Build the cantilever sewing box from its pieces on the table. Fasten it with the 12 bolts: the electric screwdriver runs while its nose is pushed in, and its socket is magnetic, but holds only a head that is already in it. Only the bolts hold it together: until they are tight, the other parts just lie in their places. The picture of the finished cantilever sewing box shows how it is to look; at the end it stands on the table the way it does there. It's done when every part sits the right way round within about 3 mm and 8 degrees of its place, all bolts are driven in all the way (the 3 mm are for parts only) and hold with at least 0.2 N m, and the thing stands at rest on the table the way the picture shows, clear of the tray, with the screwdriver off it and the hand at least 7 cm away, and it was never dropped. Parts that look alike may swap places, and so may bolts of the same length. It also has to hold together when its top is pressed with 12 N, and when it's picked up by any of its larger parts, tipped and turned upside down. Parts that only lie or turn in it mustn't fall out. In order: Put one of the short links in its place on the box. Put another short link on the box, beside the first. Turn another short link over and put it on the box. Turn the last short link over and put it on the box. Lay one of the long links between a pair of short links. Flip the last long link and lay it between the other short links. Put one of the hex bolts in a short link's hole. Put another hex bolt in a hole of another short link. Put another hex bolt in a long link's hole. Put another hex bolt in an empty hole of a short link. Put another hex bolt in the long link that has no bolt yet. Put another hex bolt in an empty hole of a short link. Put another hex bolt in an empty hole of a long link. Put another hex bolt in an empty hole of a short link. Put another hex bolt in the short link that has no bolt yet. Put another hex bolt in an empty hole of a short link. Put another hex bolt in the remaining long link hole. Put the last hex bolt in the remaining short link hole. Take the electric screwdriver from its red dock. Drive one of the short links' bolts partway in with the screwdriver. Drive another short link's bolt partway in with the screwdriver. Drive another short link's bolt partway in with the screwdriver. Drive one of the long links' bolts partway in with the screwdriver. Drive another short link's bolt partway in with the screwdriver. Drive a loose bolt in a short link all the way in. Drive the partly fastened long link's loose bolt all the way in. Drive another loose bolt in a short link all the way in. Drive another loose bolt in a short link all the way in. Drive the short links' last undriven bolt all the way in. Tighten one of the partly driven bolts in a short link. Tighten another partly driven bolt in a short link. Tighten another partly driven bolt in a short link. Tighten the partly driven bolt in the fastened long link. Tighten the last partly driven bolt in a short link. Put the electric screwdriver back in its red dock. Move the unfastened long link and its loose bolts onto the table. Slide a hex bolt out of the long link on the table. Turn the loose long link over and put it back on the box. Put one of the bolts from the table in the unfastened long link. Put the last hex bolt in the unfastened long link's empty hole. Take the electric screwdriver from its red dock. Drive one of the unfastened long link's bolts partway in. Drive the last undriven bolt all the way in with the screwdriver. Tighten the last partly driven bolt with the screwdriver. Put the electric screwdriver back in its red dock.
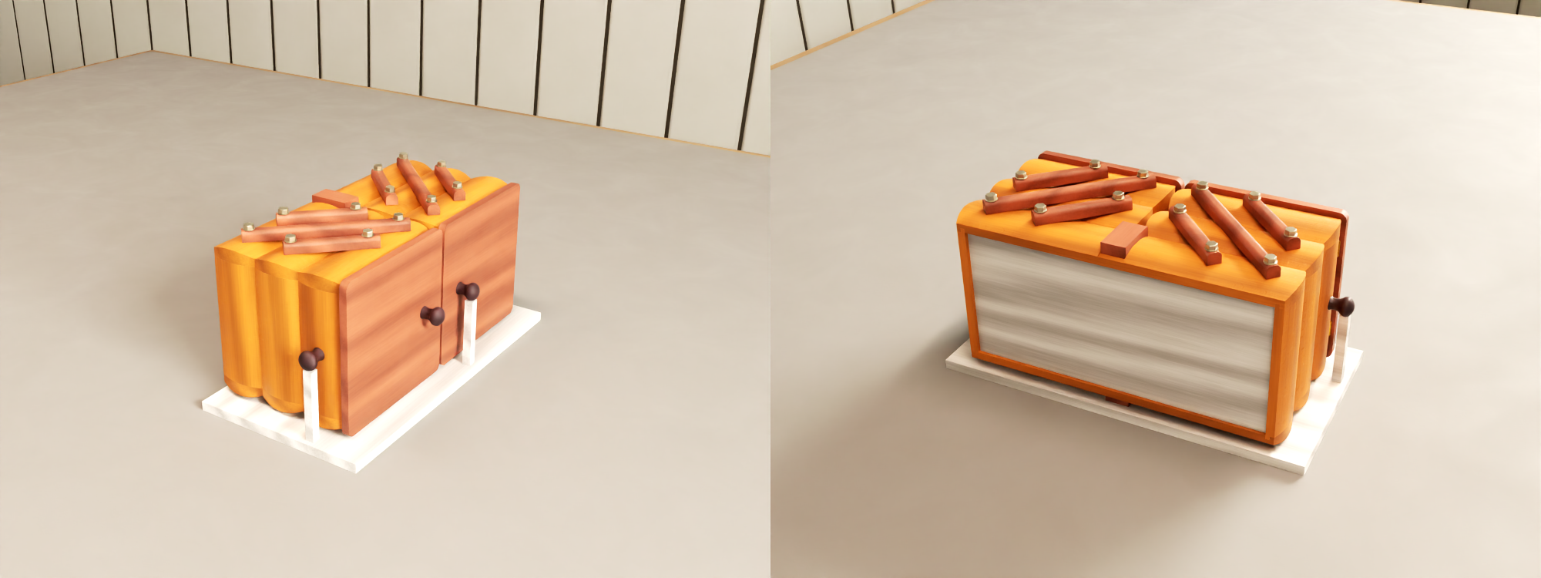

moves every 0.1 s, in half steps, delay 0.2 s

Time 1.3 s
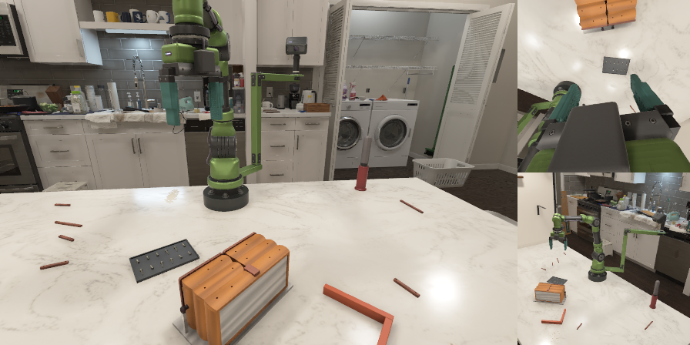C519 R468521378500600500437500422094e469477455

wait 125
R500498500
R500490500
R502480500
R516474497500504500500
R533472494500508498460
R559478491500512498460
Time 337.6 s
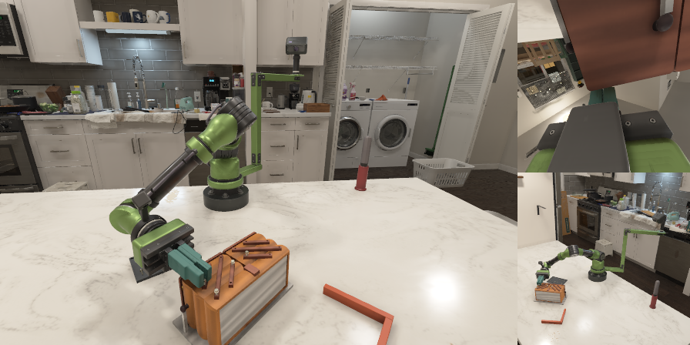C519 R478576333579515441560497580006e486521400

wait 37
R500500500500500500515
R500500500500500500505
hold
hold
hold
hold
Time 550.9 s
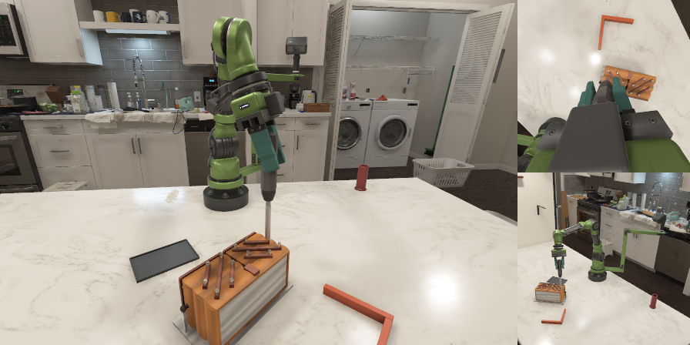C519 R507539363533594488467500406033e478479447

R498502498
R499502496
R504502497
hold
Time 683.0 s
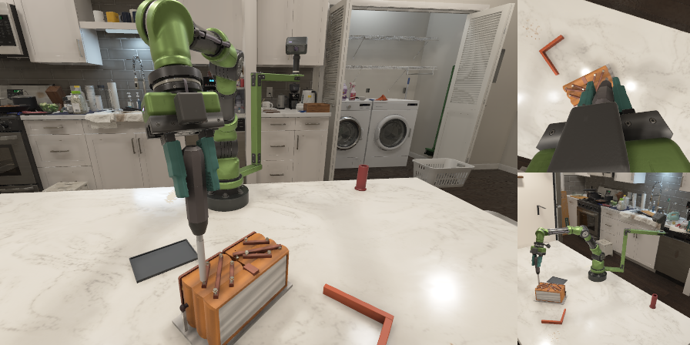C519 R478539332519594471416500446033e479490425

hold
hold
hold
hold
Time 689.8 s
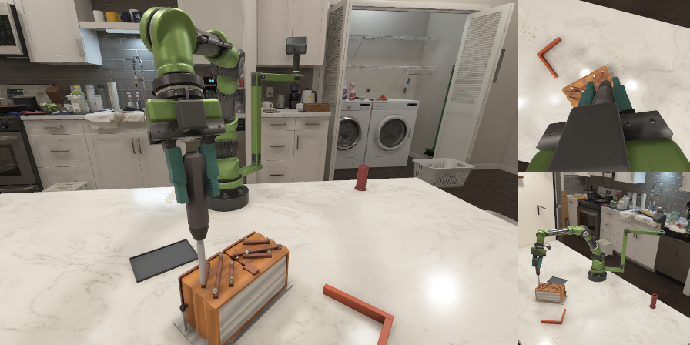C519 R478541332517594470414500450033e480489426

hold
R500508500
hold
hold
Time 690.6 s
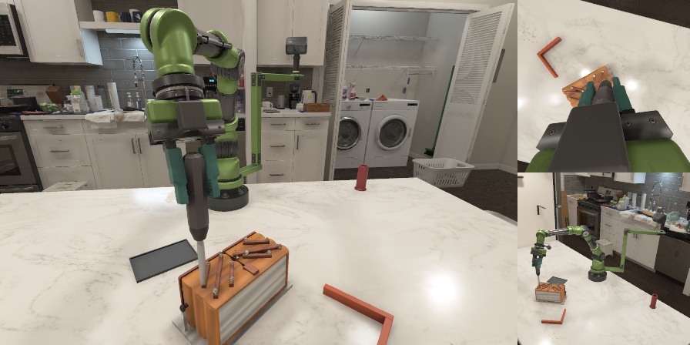C519 R478541332517594470414500450033e480489426

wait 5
R500504500
R500498500
R500496500500498500500
R500500500500492500500
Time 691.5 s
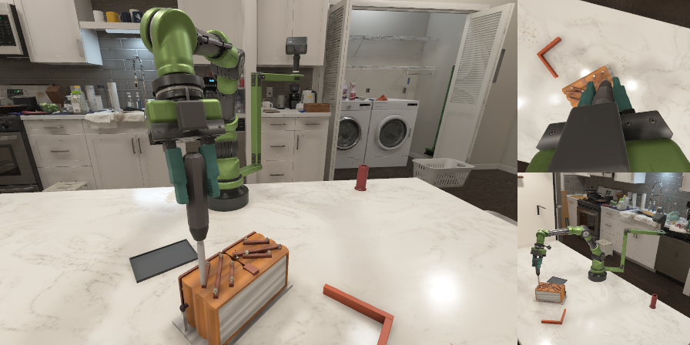C519 R478541331517594470414500450033e480489426

R500494500
R500488500
R500486500500498500500
hold
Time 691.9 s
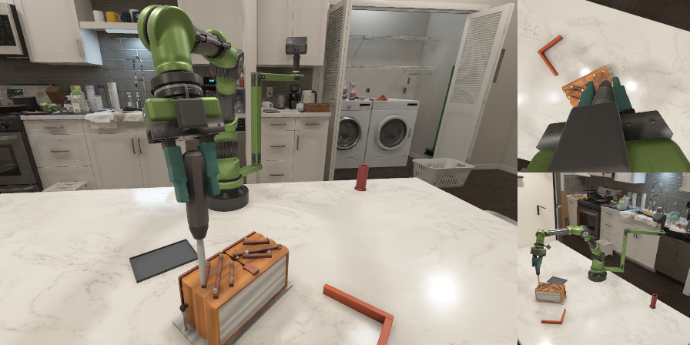C519 R478540332518594471415500447033e479490425

hold
hold
hold
hold
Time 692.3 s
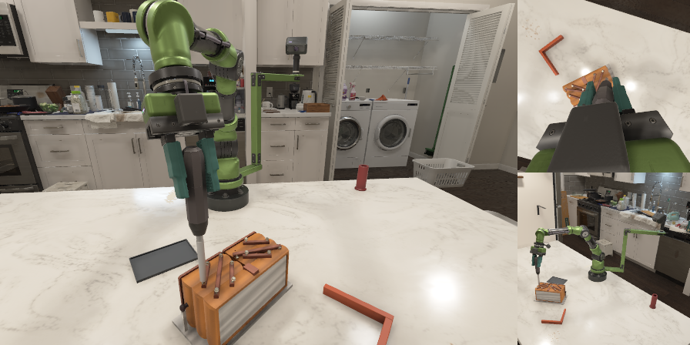C519 R478539331518594471416500446033e479490425

hold
hold
hold
hold
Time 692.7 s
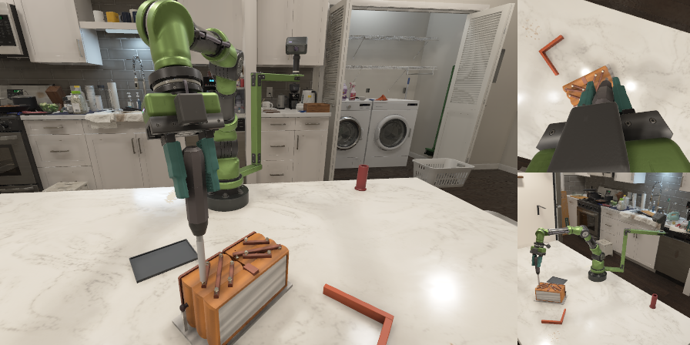C519 R479539331518594471416500446033e479490425

hold
hold
hold
hold
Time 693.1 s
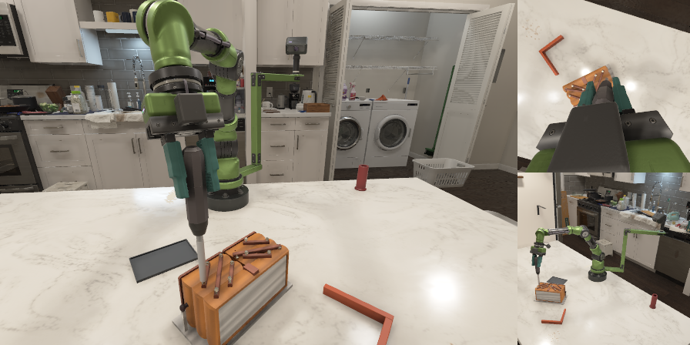C519 R479539331518594471416500446033e479490425

hold
hold
hold
hold
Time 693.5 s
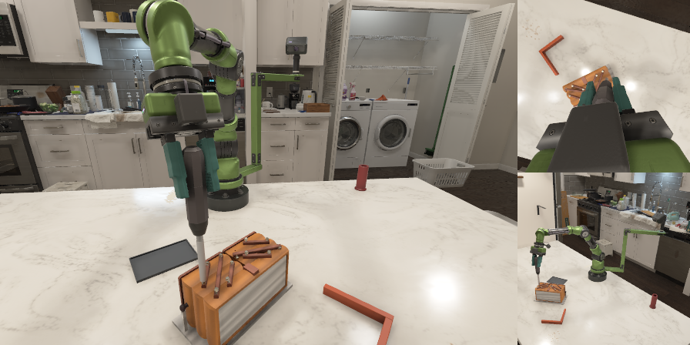C519 R479539331518594471416500446033e479490425

hold
hold
hold
hold
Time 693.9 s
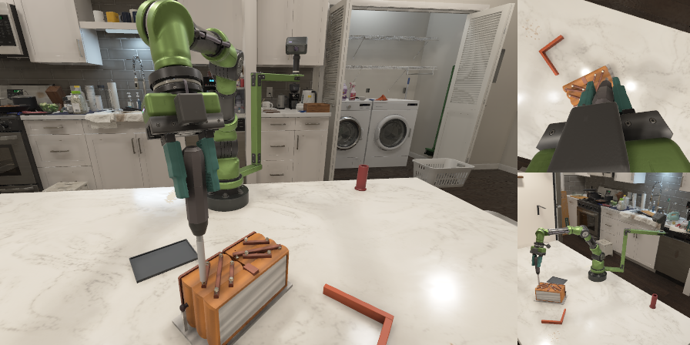C519 R479539331518594471416500446033e479490425

hold
hold
hold
hold
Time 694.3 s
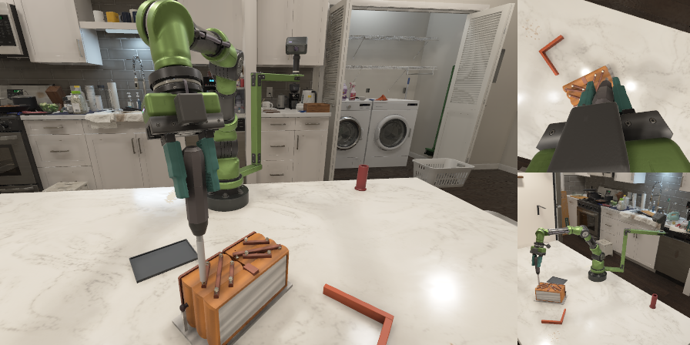C519 R479539331518594471416500446033e479490425

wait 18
R500496500
R500492502
R502486500
R511482496496500503500
R521486494495500505500
R533490492493500505500
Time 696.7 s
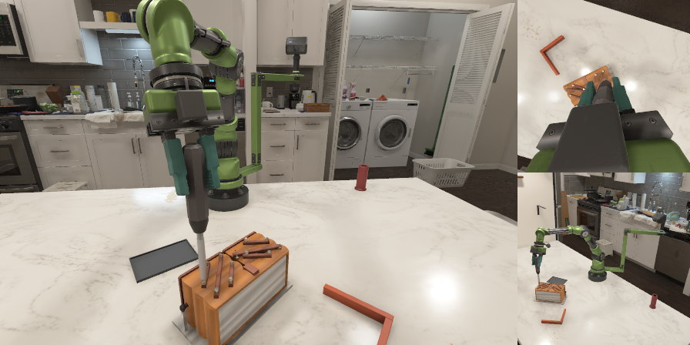C519 R479537332519594471416500446033e479490425

R535496491493502505500
R524502496494502503500
R510506498496500501500
R502506500
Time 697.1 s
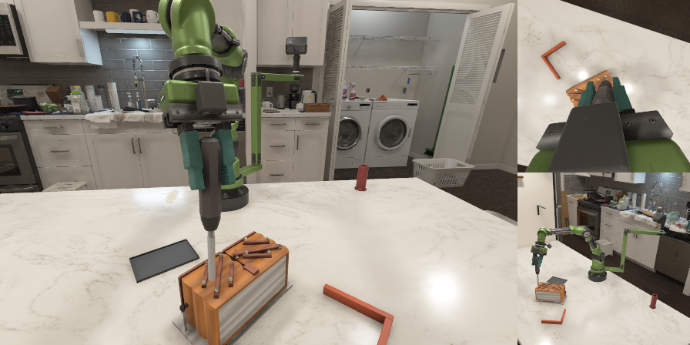C519 R485535330515593466416494447033e482489426

R500504500
R500504500
R500504500500500502500
hold
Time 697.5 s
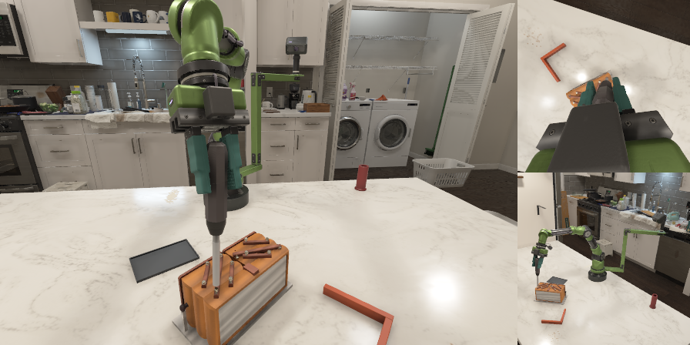C519 R486537329514592465416493447033e483489427

R500500500
hold
hold
hold
hold
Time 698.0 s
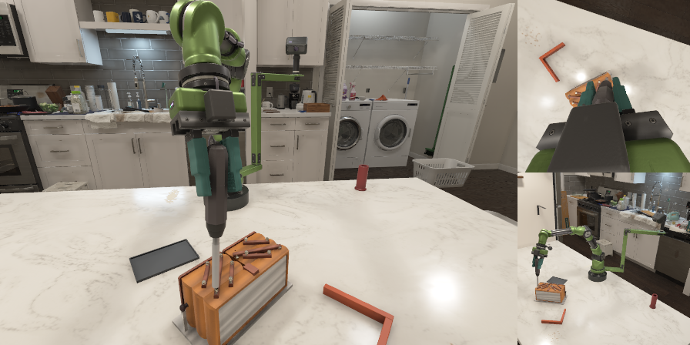C519 R486538329514593465416492447033e483489427

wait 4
R500502500
R500504502
R498508502
R498512500
R498514498502500500500
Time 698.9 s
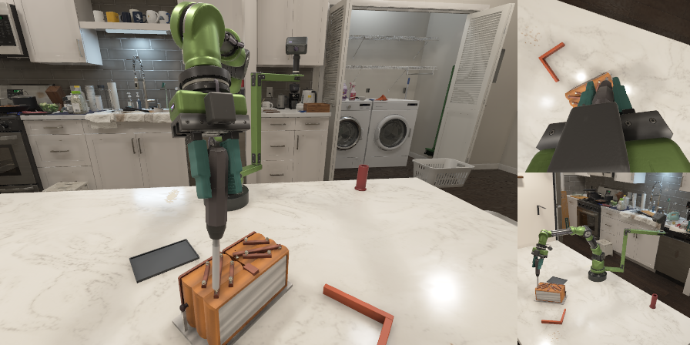C519 R486538330514592464416492447033e483489428

R495512495504500497500
R493512493508500497500
R492510491509500496500
R494504491508500497500
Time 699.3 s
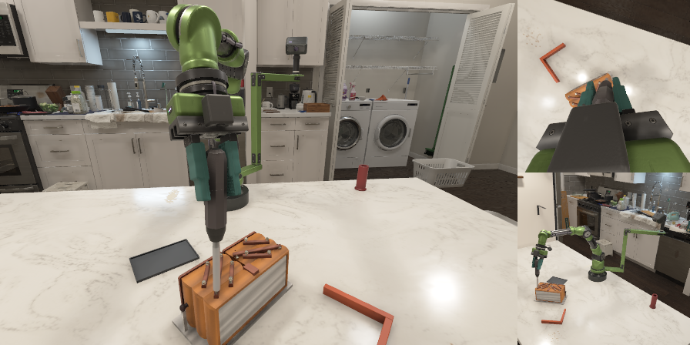C519 R485539329516593466416495446033e482490425

R494502491508500497500
R495500493506500499500
R497500496
hold
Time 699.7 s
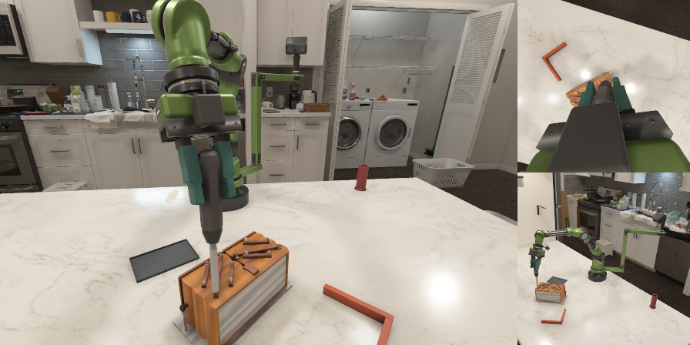C519 R484539327518594470416499446033e481492422

hold
hold
hold
hold
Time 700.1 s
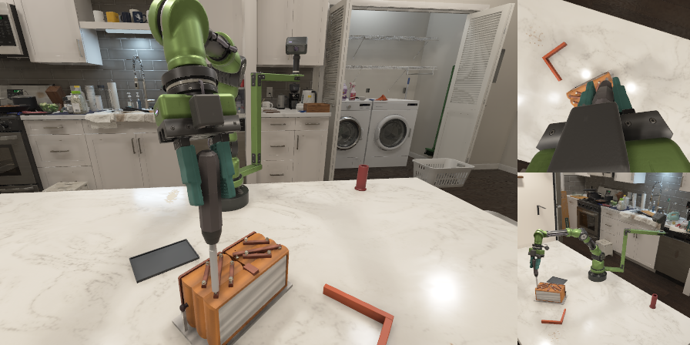C519 R484539326518594471416499446033e481493420

hold
hold
hold
hold
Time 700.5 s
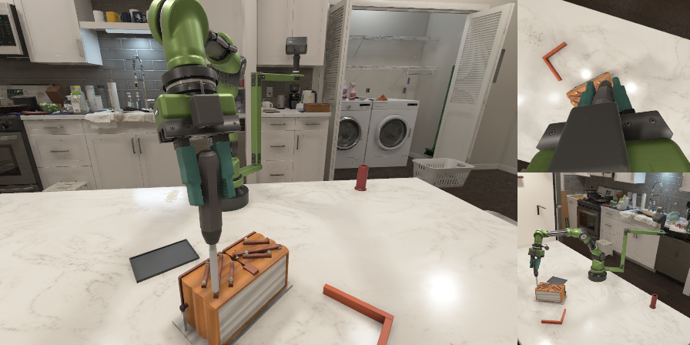C519 R484539326518594471416499446033e481493420

hold
hold
hold
R500500500500502500500
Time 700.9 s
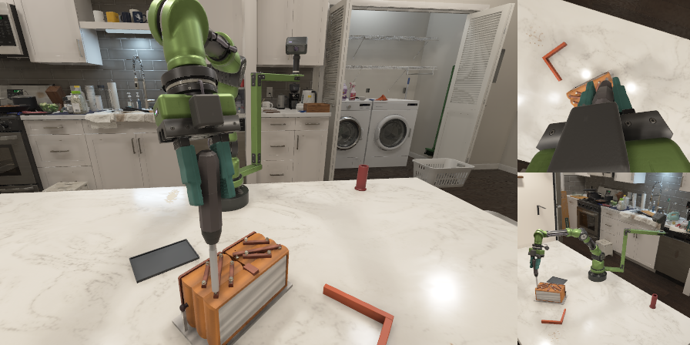C519 R484539326518594471416499446033e481493420

hold
hold
R500500502
R498502500500502500500
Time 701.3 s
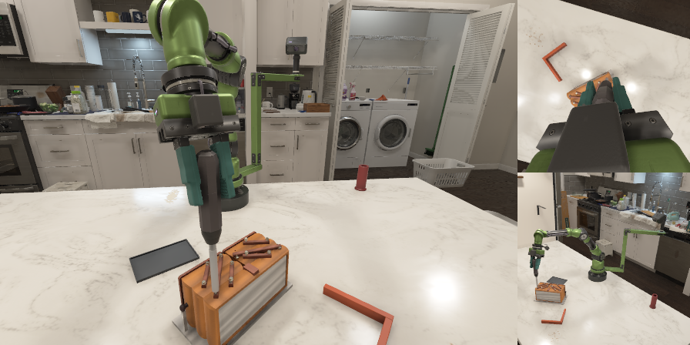C519 R484539326518594471415500447033e481493420

hold
R498502498502502502500
R500502498
R502500498500502502500
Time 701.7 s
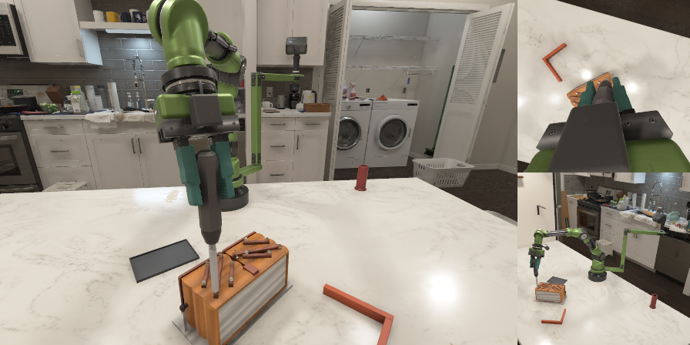C519 R484539326518594470415500448033e481493421

R502500502
R501500504
R498502502500502500500
R498506500
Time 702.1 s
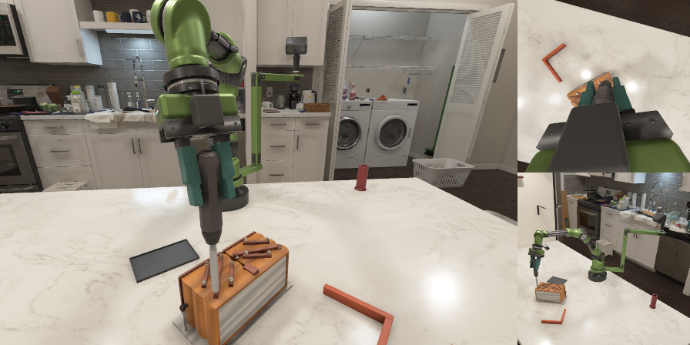C519 R484539326517594470414499449033e481494420

R500510500
R500512500
R500512500
R502510502
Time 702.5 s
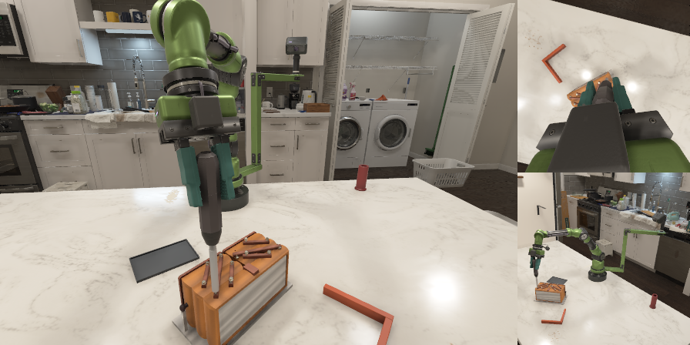C519 R484540326517594470414499450033e481493421

R500508502
R498508500502502500500
hold
R498510498
